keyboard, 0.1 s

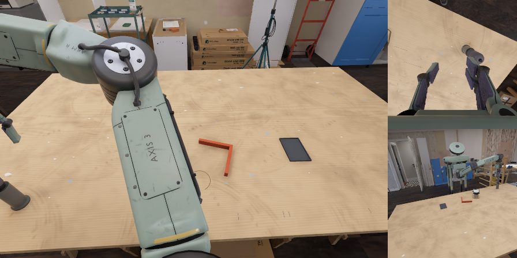R -456 317 301, 2 100 -5, -92 0 -40, 60. Base. Camera 556, 0 68 73, 100 0 0

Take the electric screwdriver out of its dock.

> a16 s7 i1
